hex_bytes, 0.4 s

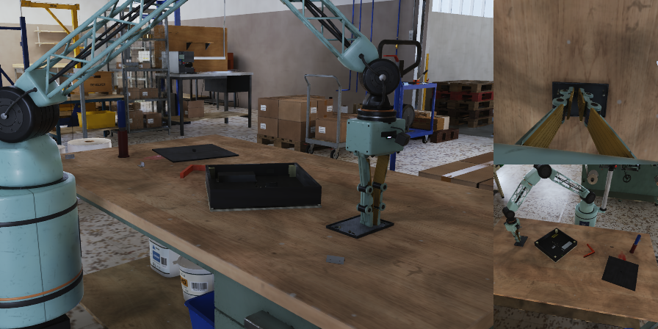R 306 388 1151, 0 100 -1, -83 -1 -55, 12. Base. Camera 419, 0 22 98, 100 0 0

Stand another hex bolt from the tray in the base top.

7F77FE84B800800800EE5800800800
